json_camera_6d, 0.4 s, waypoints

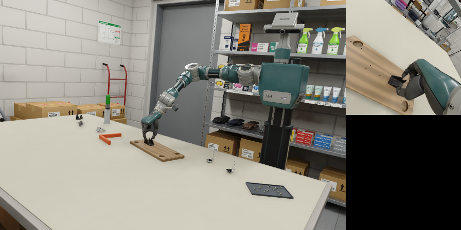R -124 116 1385, -10 98 18, -79 3 -61, 20, tips 15 22 125, 15 69 125, 6 45 63, -10 43 56, -22 42 51. Base. Camera 420, 9 -98 -18
{"arm": {"position": [-0.124, 0.116, 1.385], "rotation": [0.607, 0.199, -0.769, -0.789, 0.034, -0.614], "gripper": 0.020, "thumb": [0.015, 0.022, 0.125], "index": [0.015, 0.069, 0.125], "middle": [0.006, 0.045, 0.063], "ring": [-0.010, 0.043, 0.056], "little": [-0.022, 0.042, 0.051]}, "base": [0.000, 0.000, 0.000]}

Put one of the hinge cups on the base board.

{"arm": {"position": [-0.120, 0.094, 1.380], "rotation": [0.615, 0.197, -0.764, -0.783, 0.036, -0.621], "gripper": 0.027, "thumb": [0.015, 0.018, 0.124], "index": [0.015, 0.076, 0.125], "middle": [0.006, 0.044, 0.072], "ring": [-0.010, 0.041, 0.060], "little": [-0.021, 0.040, 0.056]}, "base": [0.000, 0.000, 0.000]}
